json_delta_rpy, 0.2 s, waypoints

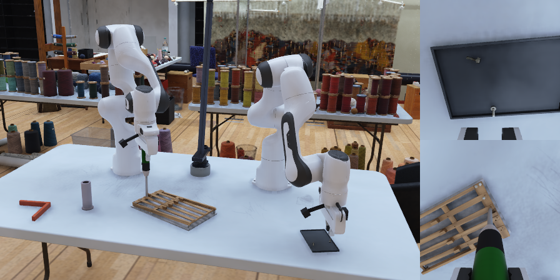R 381 -140 209, 0 0 -100, -80 -60 0, 32. L 540 601 56, 0 0 -100, -97 -23 0, 22. Camera 1976 465 808, -93 -20 -30, -21 98 2

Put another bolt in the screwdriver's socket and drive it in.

{"right": {"position": {"x": -0.8, "y": -0.2, "z": -3.8}, "rotation": {"roll": 0.3, "pitch": -0.1, "yaw": 0.1}, "grip": 0.00}}
